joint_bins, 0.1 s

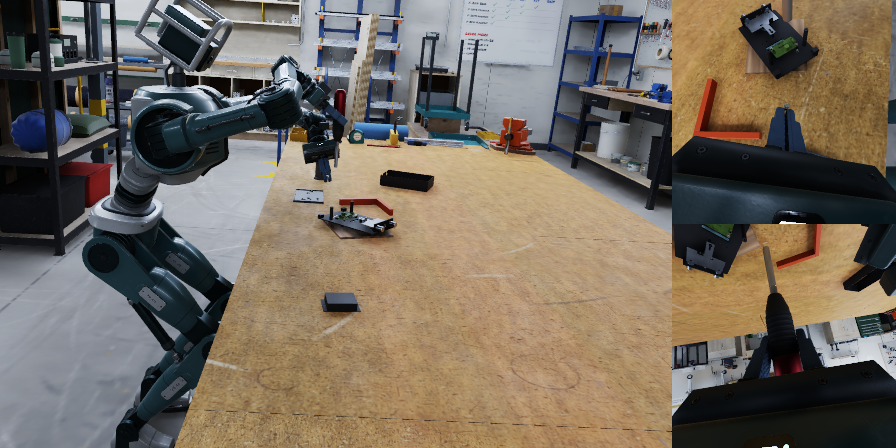R joints 109 20 -77 111 -118 93 -102, 482 3 284, 77 13 -62, -17 99 0, 34. L joints 98 57 -100 116 -74 41 -37, 456 96 93, 24 -67 -70, -97 -11 -22, 2. Torso joints 229. Base. Camera 413 -1718 511, 4 95 -30, 100 -2 6

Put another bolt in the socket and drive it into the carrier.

128 122 127 125 127 129 131 0 127 122 129 124 133 124 142 0 128 128 128 128
